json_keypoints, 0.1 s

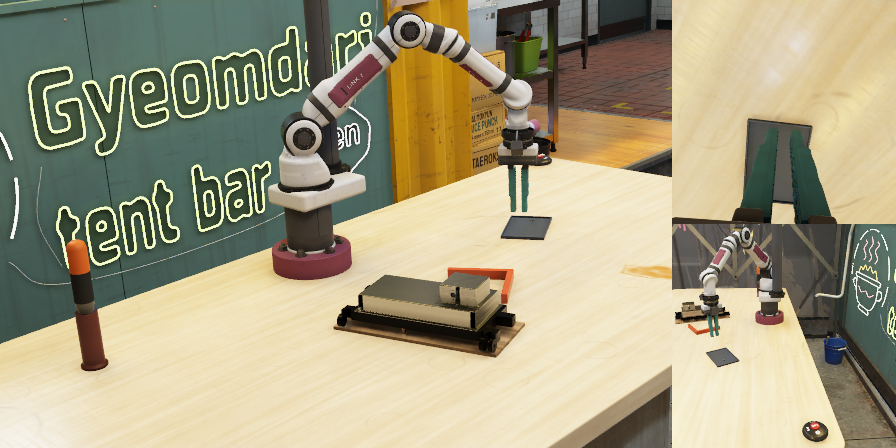R 258 385 81, 0 1 -100, -86 -51 0, 12. Camera 1545 -1274 748, -72 63 -31, 67 74 -7
{"arm": {"points": [258.0, 383.7, 201.5, 271.6, 392.8, 81.5, 243.9, 376.4, 81.4]}}

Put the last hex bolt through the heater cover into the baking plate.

{"arm": {"points": [236.7, 434.2, 192.5, 250.0, 443.6, 72.5, 222.8, 426.5, 72.4]}}
